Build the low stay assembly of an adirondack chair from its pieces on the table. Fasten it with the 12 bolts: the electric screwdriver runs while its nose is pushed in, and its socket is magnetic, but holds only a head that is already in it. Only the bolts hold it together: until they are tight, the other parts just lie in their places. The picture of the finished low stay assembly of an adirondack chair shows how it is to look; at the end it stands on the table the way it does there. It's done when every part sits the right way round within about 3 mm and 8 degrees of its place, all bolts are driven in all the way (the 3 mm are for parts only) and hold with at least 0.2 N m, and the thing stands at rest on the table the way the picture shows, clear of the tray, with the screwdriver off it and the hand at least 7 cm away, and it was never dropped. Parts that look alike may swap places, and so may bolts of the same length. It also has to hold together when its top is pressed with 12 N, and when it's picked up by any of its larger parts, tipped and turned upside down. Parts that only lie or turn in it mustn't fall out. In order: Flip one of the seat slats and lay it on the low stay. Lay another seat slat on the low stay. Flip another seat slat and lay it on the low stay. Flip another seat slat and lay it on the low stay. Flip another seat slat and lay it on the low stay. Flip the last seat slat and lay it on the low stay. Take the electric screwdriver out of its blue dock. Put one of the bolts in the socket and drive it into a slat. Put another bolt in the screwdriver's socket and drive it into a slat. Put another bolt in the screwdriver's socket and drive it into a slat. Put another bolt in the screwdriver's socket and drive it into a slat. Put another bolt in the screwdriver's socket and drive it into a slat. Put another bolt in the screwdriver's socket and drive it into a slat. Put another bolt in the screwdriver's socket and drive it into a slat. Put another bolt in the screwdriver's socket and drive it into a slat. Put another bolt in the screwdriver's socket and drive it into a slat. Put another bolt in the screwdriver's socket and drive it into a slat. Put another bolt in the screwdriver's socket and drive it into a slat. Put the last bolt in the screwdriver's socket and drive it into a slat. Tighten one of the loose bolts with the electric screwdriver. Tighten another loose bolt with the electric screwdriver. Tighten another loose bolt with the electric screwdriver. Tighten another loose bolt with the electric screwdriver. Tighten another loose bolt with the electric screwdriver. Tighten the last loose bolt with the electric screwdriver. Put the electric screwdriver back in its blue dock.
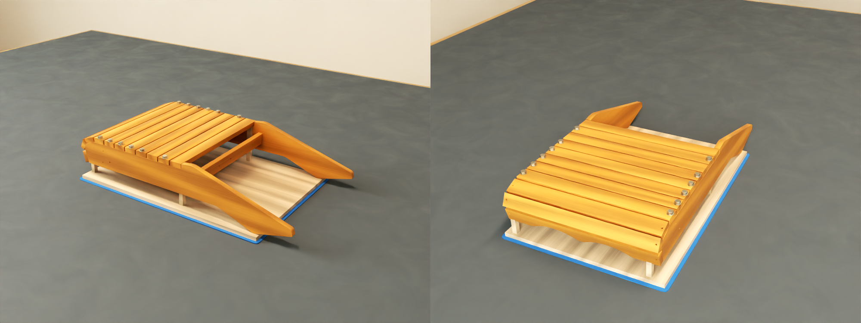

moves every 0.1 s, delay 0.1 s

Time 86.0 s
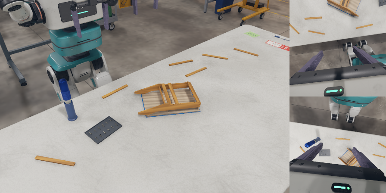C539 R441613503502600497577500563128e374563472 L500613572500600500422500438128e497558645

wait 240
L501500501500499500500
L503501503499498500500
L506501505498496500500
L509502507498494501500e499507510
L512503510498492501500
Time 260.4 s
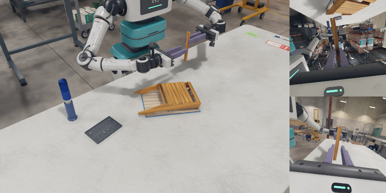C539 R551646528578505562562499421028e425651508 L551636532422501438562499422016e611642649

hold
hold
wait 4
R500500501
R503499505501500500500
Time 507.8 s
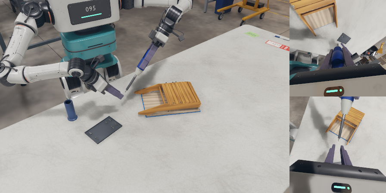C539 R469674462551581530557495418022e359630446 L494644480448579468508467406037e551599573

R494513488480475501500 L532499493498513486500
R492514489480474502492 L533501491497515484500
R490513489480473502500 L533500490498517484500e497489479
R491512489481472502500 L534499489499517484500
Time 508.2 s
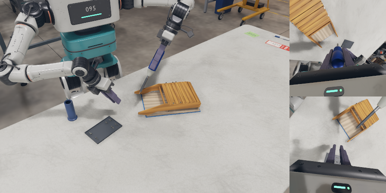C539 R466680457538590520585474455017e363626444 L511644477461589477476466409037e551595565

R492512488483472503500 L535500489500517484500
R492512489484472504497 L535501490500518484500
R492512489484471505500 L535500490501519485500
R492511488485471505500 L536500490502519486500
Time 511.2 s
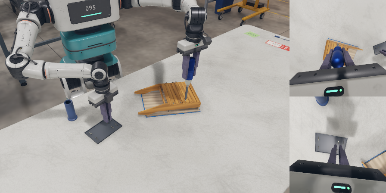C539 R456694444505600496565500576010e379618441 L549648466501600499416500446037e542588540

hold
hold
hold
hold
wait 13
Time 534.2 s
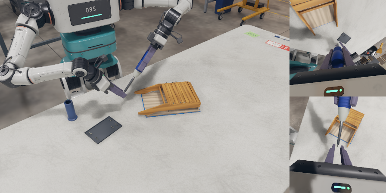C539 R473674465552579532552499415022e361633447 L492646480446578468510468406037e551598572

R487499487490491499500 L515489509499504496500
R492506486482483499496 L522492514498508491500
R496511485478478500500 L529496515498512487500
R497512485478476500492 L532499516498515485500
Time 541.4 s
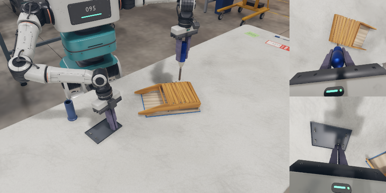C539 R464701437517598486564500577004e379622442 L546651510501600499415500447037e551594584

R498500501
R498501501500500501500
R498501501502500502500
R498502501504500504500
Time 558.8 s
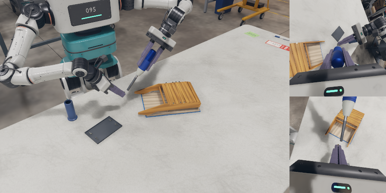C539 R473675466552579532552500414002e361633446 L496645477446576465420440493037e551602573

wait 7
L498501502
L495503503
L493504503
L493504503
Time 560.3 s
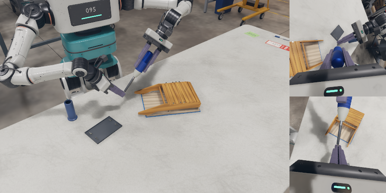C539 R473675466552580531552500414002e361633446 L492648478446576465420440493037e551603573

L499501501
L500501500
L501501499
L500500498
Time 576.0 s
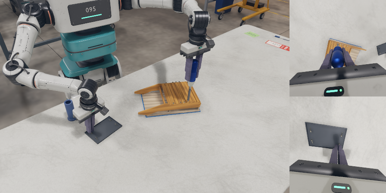C539 R434700432483598514433499426004e373626443 L552652468501600499415500447037e543591543

R500503499
R500504499500500499500
R501504500498500497500
R500505500497500496500
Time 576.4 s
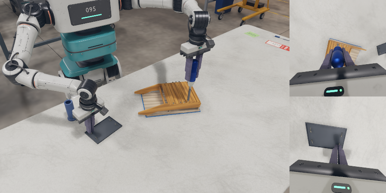C539 R435700432484598514433500426004e373626443 L553652468501600499415500447037e543591543

R500506500496500495500
R500507500495500495500
R500507500495500494500
R500507501496499496500
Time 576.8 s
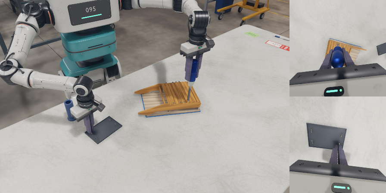C539 R435701431494600506433500426004e365626443 L552652468501600499415500447037e543591543

hold
R499506501500500500500
hold
R499506501501500500500
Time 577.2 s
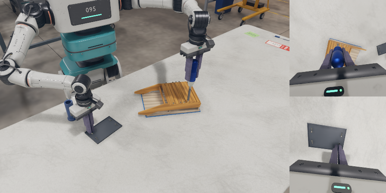C539 R435701431495600503433499426004e364627443 L553652468501600499415500447037e543591543

hold
hold
hold
hold
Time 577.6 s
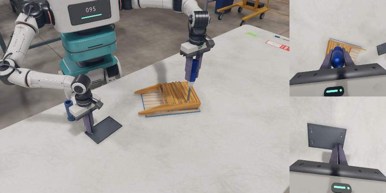C539 R435701431495600504433500426004e364627443 L552652468501600499415500447037e543591543

R499505501
R499502501 L500500499
R499500501 L499502499
R500499501 L499503500
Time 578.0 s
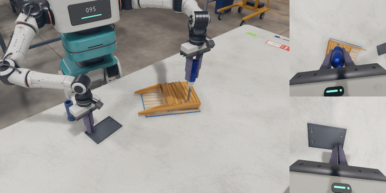C539 R435701432495600504433500426004e364627443 L552653468501600499415500447037e543591542

R501500500 L499502501
R502502499 L500501501
R501504500 L500501500
R500505500 L500501500
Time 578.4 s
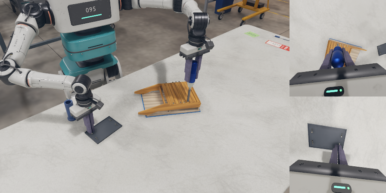C539 R435701431495600504433500426004e364627443 L552653468501600499415500447037e544591543

R500506500
hold
hold
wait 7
R500504501 L500503500
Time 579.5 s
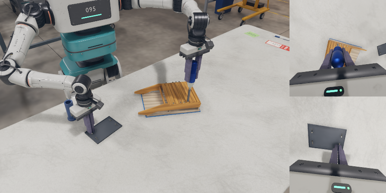C539 R436701431495600504433500426004e364627443 L552653468501600498415500447037e544592543

R500501501 L500505500
R500499501 L500506500
R501499501 L500506500
R502501500
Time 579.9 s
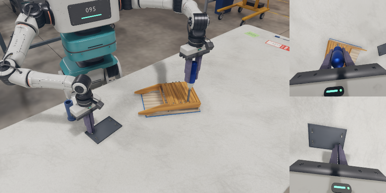C539 R435700432495600504433500426004e364627443 L552654468501600499415500447037e544592543

R502504500 L500505500
R501505500
R500506500 L500505500
hold
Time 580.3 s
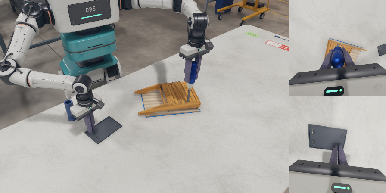C539 R436701432495600504433500426004e365627443 L552654468501600499415500447037e544592543

hold
L500505500
hold
L500505500
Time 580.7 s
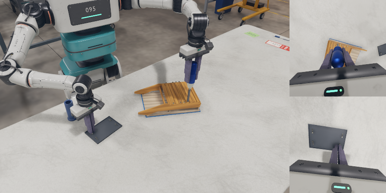C539 R436701432495600504433500426004e365627443 L552654468501600498415500447037e544592543

hold
L500505500
hold
L500505500
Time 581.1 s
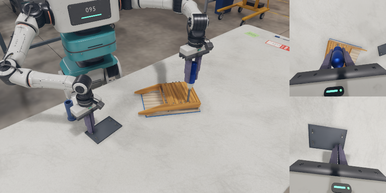C539 R436701432495600504433500426004e365627443 L552655468501600498415500447037e544592543

hold
hold
L500505500
L500506500
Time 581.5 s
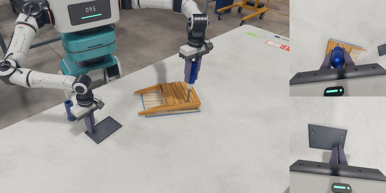C539 R436701432495600504433500426004e365627443 L552655468501600498415500447037e544592543

hold
hold
hold
hold
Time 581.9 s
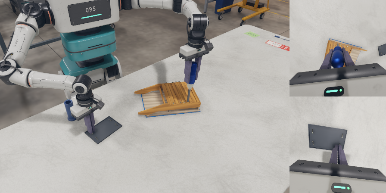C539 R436701432495600504433500426004e365627443 L552655468501600498415500447037e544592543

hold
L500505500
hold
hold
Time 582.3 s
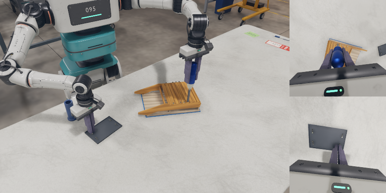C539 R436701432495600504433500426004e365627443 L552655468501600498415500447037e544592543

L500505500
L500506500
hold
hold
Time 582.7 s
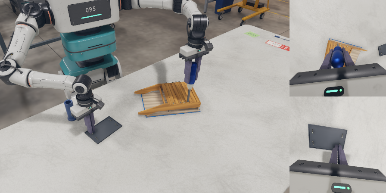C539 R436701432495600504433500426004e365627443 L552655468501600498415500447037e544592543

hold
L501505501
hold
hold
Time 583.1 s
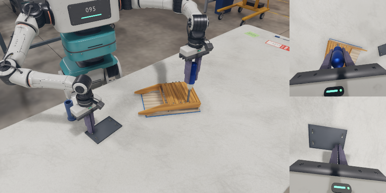C539 R436701432495600504433500426004e365627443 L552655468501600498415500447037e544593543

hold
L501505500
hold
L500505499
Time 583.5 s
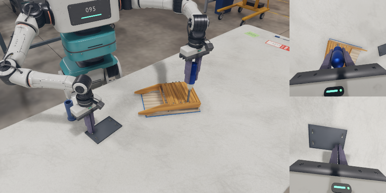C539 R436701432495600504433500426004e365627443 L552656468501600498415500447037e544593543

hold
L500505500
hold
hold
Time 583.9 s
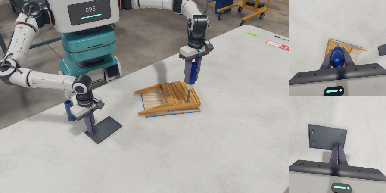C539 R436701432495600504433500426004e365627443 L552656468501600499415500447037e544593543

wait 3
L500504500500499500500
L500502500500498500500
L500500500501497500500
L500499499501496500500e499496499
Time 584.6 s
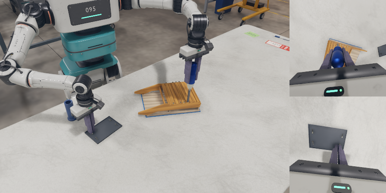C539 R436701431495600504433500426004e365627443 L552655468501600498417500444037e544592543

L500499499501496500500
L500498499
L500496500
L500493500
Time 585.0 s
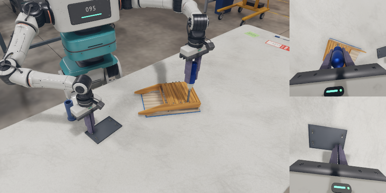C539 R436701431495600504433500426004e365626443 L552655468501600499419501442037e544591543

L500492500500500500500
hold
L499498499
hold
hold
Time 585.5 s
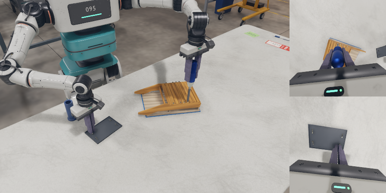C539 R436701431495600504433500426004e365626443 L552653469501600499419501442037e544591543

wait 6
R499502500
R500500500
R500500500
R501500501
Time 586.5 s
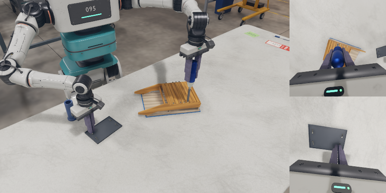C539 R436701431495600504433500426004e365626443 L552653468501600499419501441037e544591543

R500502501
R500505500
hold
R499505500
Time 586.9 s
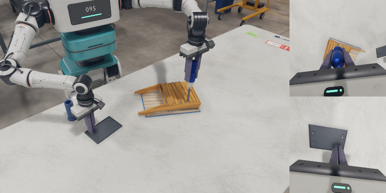C539 R437701432495600504433500426004e365626443 L552653468501600499419501441037e544590543

hold
hold
R499505500
hold
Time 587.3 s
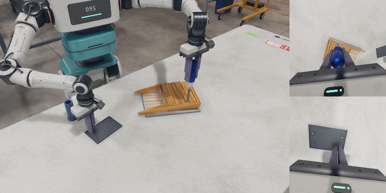C539 R437701431495600504433500426004e365626443 L552653468501600499419500442037e544590543

R499505500500500500495
hold
hold
hold
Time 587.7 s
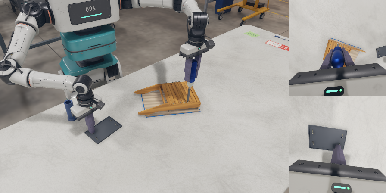C539 R437701431496600503433500426000e365626443 L552653468501600499419500441037e544591543

hold
hold
hold
hold
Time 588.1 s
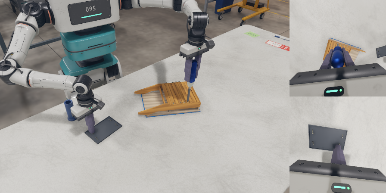C539 R437701431496600504433500426000e365626443 L552653468501600499419500441037e544591543

hold
hold
R499505500
hold
hold
